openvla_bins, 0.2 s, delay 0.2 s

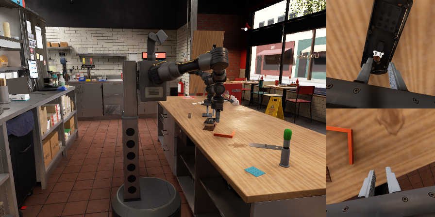R 358 76 1483, 0 98 20, -10 20 -98, 25. L 398 47 1888, 1 98 19, -95 -5 31, 36. Base. Camera 1272, 0 -98 -19

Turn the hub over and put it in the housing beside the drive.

128 128 128 128 128 128 57 112 121 157 127 87 121 92 128 128 128
